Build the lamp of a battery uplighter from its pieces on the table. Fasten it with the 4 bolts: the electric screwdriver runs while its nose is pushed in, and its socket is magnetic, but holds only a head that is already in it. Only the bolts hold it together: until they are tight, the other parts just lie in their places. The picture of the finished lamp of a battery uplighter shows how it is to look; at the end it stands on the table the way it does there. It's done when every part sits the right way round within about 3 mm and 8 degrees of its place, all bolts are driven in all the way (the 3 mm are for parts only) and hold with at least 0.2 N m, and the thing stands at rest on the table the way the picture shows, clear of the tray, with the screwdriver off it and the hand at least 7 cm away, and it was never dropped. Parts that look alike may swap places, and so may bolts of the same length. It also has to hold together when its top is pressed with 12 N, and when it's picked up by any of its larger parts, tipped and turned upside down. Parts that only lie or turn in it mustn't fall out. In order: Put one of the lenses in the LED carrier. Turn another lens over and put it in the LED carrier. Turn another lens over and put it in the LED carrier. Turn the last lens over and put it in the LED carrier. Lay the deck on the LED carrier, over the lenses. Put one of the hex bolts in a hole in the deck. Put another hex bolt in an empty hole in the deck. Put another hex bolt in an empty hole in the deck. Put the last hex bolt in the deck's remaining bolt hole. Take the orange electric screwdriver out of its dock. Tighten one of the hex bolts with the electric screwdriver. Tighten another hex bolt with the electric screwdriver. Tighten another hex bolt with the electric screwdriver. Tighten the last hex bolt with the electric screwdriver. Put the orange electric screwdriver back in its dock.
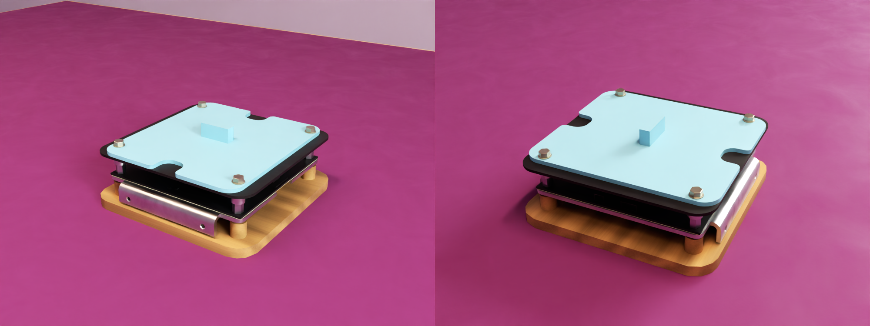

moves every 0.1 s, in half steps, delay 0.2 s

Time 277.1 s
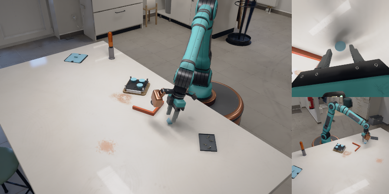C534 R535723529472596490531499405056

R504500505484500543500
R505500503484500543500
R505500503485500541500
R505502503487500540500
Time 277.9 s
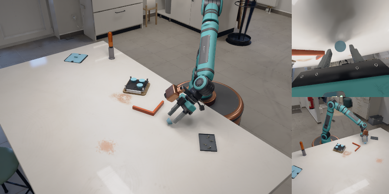C534 R537725529429566475533499405056

hold
R503496500500500503500
hold
hold
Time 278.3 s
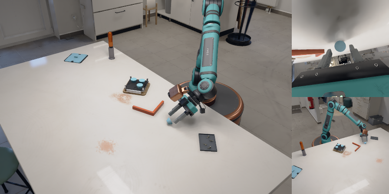C534 R537725530426562474533499405056

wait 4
R498500501
R496504501
R492510499
R490514498
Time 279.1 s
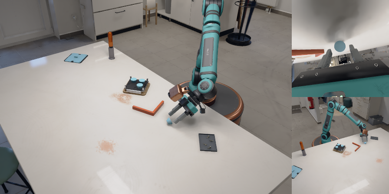C534 R537726529426562474533499405056

R490516498
R492510499
R494504500
hold
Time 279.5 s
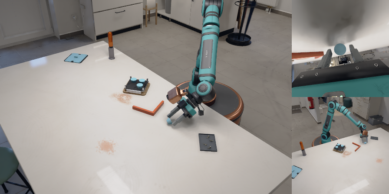C534 R535728529426562474533499405056

R500498503500500500475
hold
hold
hold
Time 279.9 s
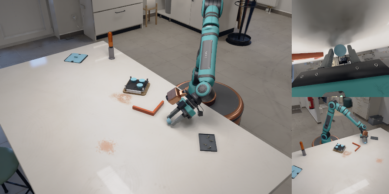C534 R534729529426562474533499405037

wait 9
R501496502
R501492502
R501484502
R503472503
R497460508500502497500
R489450518502504493500
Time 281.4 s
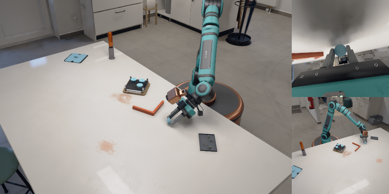C534 R535727529426562474533499405037

R476446534504508486500
R465448554506510479500
R455452573508514472500
R446458588508516467500
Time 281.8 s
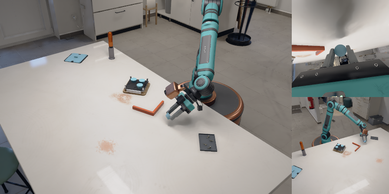C534 R531718534430568478529499404037

R443468593508520464500
R440476596510520462500
R439480595507520462500
R439484597506520461500
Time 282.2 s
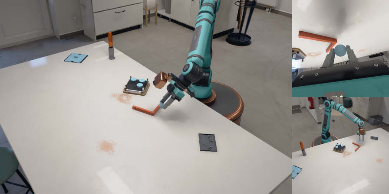C534 R522713547443581487520498402037

R440486599506520461500
R441486600504520462500
R438486600503520461500
R438488600502520462500
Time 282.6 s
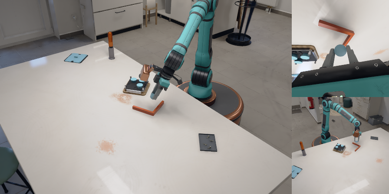C534 R511710564463593496507498400037

R437490599500520460500
R439494595499518462500
R438498593499518462500
R436502594499518462500
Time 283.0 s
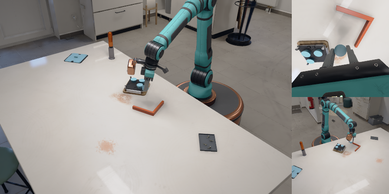C534 R499708584490599499493498400037

R436506594497520463500
R441514590496518464500
R450522580495516470500
R461526562496512477500
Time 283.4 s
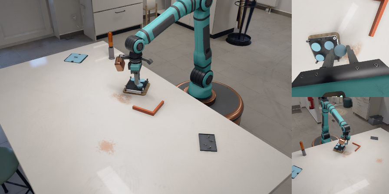C534 R487710600513599496481499402037

R474522541497508484500
R487518522
R495512510
hold
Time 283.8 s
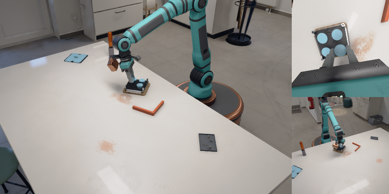C534 R481714608524597493475499403037

hold
hold
hold
hold
hold
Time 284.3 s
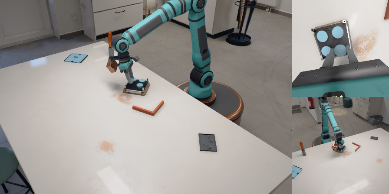C534 R481715609525597493475499403037

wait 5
R501500502
R501504502
R501508502
R501508502
R501510502
R503510500
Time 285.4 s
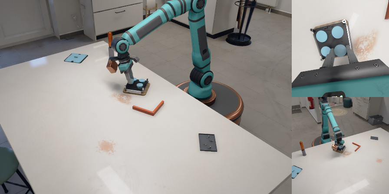C534 R481717609525597493475499403037

R503510500
R500510500
R500510500
R500510500
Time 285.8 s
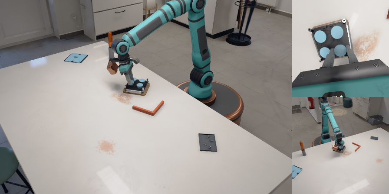C534 R481719609525597493475499403037

R501508502
R501506502
R501504502
R501502502
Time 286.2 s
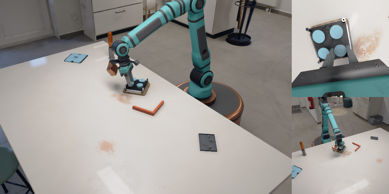C534 R481721609525597493475499403037

R501502502
R501502502
R501502502
R501498502
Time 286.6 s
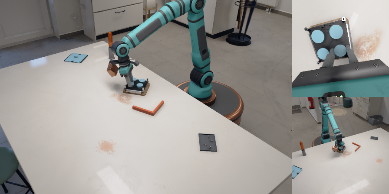C534 R481722609525597493475499403037

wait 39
R501498502500500500514
R501498502500500500507
hold
R501494502
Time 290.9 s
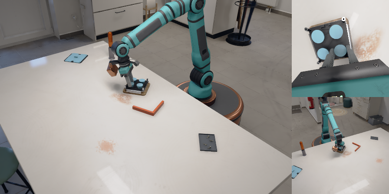C534 R481722608525597493475499403045

R501490502
R500480503
R497468505
R485456516
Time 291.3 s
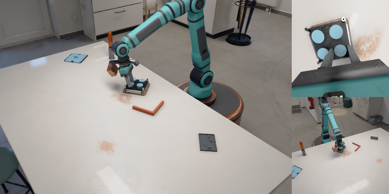C534 R481721608525597493475499403044

R471450530500500503484
R452454552
R437462567501500504500
R424474581501500504500
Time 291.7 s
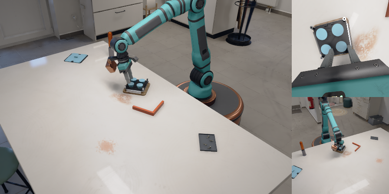C534 R478714612524597493475499403032

R418482586502500506500
R415488588502500506500
R413490593502500506500
R413494593501500507500
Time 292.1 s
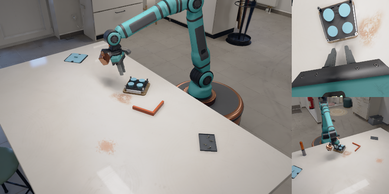C534 R464709626521597493475499403028

R414494590501500507500
R412496588502500509500
R412498588504500507500
R411500590504500507500
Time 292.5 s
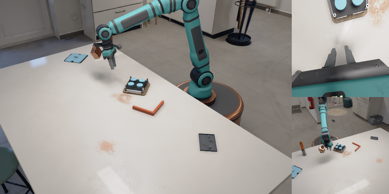C534 R446708644517598494475498403028

R412502588502500506500
R412502588502500506500
R413504585502500506500
R413504585502500506500
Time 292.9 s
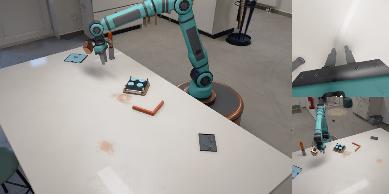C534 R432709658514599495475499403028

R413504585501500507500
R414506587502500509500
R414506587
R415508586504500507500
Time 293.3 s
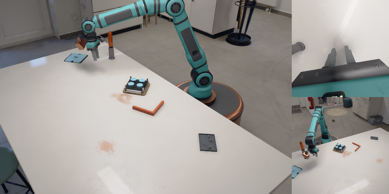C534 R414710675510599496475498403028

R415508586502500506500
R415508588502500506500
R414512587502500506500
R414514587504500507500
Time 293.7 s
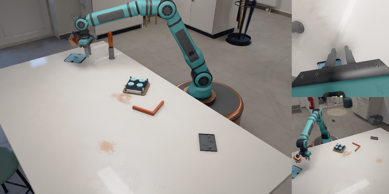C534 R401712689507600497475499403028

R414516584502500509500
R416518580
R420522576502500506500
R434526562502500506500
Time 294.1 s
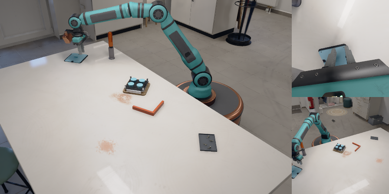C534 R383715707503600498475498403028

R452528546
R472524526
R489520512
R498510504
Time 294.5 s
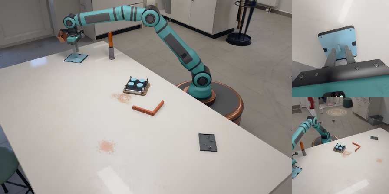C534 R374720716501600498475499403028

hold
hold
hold
hold
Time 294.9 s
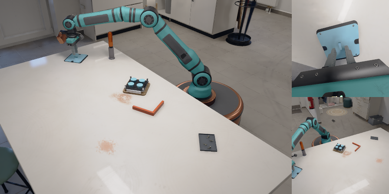C534 R373722717501600499475499403028

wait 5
R502498499
R503504497
R504510499
R504518499
R503522500
R503522500
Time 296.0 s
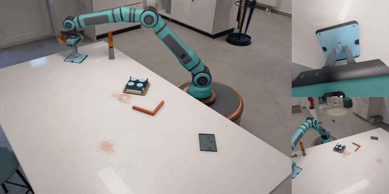C534 R373724717501600499475499403028

R503520500
R503514497
R502510499
R502504499
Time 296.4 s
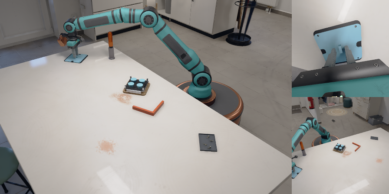C534 R373729717501600499475499403028

R503500500500500500472
hold
hold
hold
